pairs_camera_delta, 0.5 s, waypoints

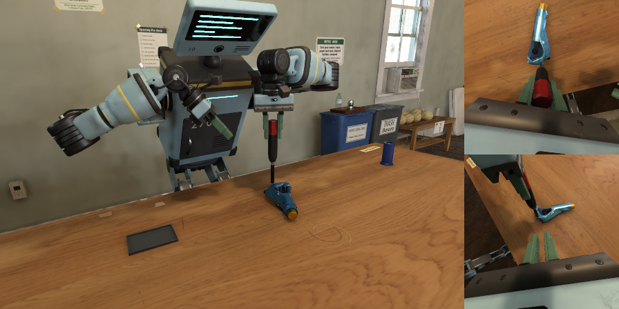R -13 -60 768, 67 69 26, 6 30 -95, 12. L 123 -60 797, 4 95 30, -100 3 4, 28. Base. Camera 1143, -5 -95 -29

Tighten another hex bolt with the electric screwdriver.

R: position x=+1 y=+0 z=+0 rotation rx=+0.0 ry=+0.0 rz=+0.0 | L: position x=+1 y=+4 z=+0 rotation rx=-0.4 ry=+0.1 rz=-0.4 grip=-26
